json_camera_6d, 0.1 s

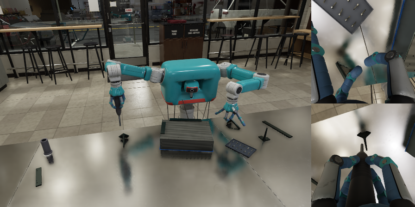R -220 12 1198, 3 89 45, 65 32 -69, 24, tips 0 -18 122, 15 0 123, 0 20 122, -23 0 122. L 455 104 1251, 3 89 45, -76 31 -57, 10, tips 0 12 111, 96 0 109, 0 -12 111, -94 0 110. Base. Camera 793, -3 -89 -45
{"right": {"position": [-0.220, 0.012, 1.198], "rotation": [0.756, -0.318, 0.572, 0.653, 0.321, -0.686], "gripper": 0.024, "thumb": [0.000, -0.018, 0.122], "index": [0.015, 0.000, 0.123], "middle": [0.000, 0.020, 0.122], "ring": [-0.023, 0.000, 0.122]}, "left": {"position": [0.455, 0.104, 1.251], "rotation": [0.647, 0.324, -0.690, -0.762, 0.311, -0.568], "gripper": 0.010, "thumb": [0.000, 0.012, 0.111], "index": [0.096, 0.000, 0.109], "middle": [0.000, -0.012, 0.111], "ring": [-0.094, 0.000, 0.110]}, "base": [0.000, 0.000, 0.000]}

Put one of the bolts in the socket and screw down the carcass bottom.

{"right": {"position": [-0.219, 0.011, 1.198], "rotation": [0.756, -0.317, 0.572, 0.653, 0.321, -0.686], "gripper": 0.010, "thumb": [-0.001, 0.005, 0.107], "index": [-0.009, 0.006, 0.108], "middle": [-0.003, -0.018, 0.092], "ring": [0.016, 0.004, 0.091]}, "left": {"position": [0.470, 0.119, 1.243], "rotation": [0.653, 0.322, -0.685, -0.756, 0.315, -0.573], "gripper": 0.010, "thumb": [0.000, 0.012, 0.111], "index": [0.097, 0.000, 0.108], "middle": [0.000, -0.012, 0.111], "ring": [-0.097, 0.000, 0.107]}, "base": [0.000, 0.000, 0.000]}
